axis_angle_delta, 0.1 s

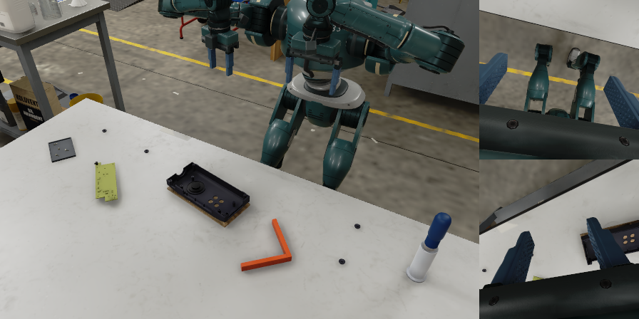R 350 -203 293, -1 0 -100, 22 98 0, 61. L 403 107 351, 0 0 -100, 0 -100 0, 110. Base. Camera 1278 413 854, -66 -39 -64, -51 86 0

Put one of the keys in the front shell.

right position: 2.7 -3.2 -2.9; rotation: 0.03 -0.05 -1.00 9.5; gripper: 2.1
left position: 0.0 0.0 -0.1
